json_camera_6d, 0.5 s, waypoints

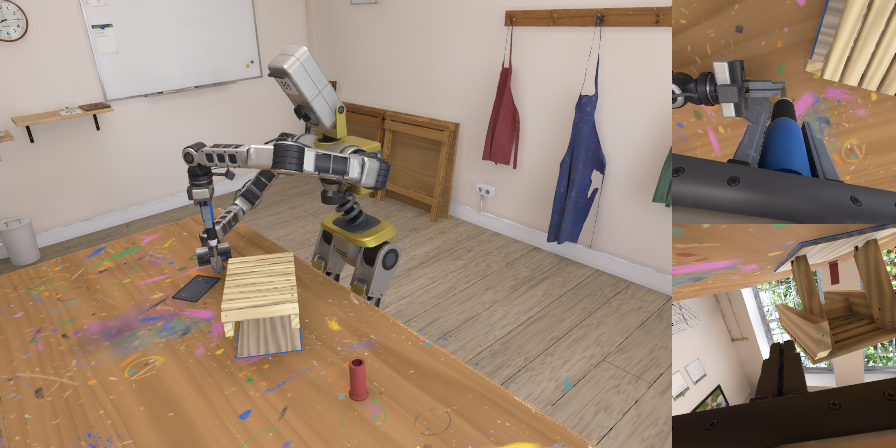R -376 144 1554, 35 43 -83, 94 -20 29, 2. L -384 -10 1473, 7 90 42, 13 41 -90, 36. Base. Camera 868, -6 -91 -42
{"right": {"position": [-0.376, 0.144, 1.554], "rotation": [0.039, 0.879, 0.476, 0.935, -0.200, 0.292], "gripper": 0.002}, "left": {"position": [-0.384, -0.010, 1.473], "rotation": [0.990, -0.114, 0.088, 0.128, 0.412, -0.902], "gripper": 0.036}, "base": [0.000, 0.000, 0.000]}

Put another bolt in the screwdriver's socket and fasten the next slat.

{"right": {"position": [-0.377, 0.142, 1.554], "rotation": [0.039, 0.879, 0.476, 0.935, -0.200, 0.292], "gripper": 0.009}, "left": {"position": [-0.383, -0.010, 1.472], "rotation": [0.990, -0.111, 0.088, 0.126, 0.411, -0.903], "gripper": 0.026}, "base": [0.000, 0.000, 0.000]}
